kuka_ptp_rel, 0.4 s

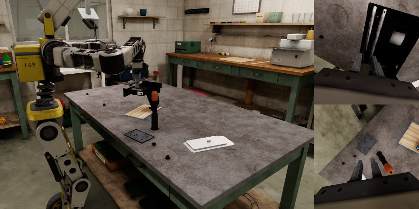R joints 86 60 -76 113 92 -101 73, 401 -258 1052, -1 0 -100, 34 94 0, 24. L joints 86 21 -87 64 86 -89 76, 559 126 982, 0 0 -100, 54 -84 0, 27. Torso joints 463. Base. Camera -47 -1323 1336, 44 84 -32, 88 -47 0

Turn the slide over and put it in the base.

R: PTP_REL {A1 0.04, A2 -0.01, A3 0.03, A4 -0.04, A5 0.05, A6 -0.05, A7 -0.02}
L: PTP_REL {A1 -0.17, A2 -0.38, A3 -2.54, A4 -0.57, A5 1.00, A6 1.93, A7 -0.04}
L: GRIP(17.2)
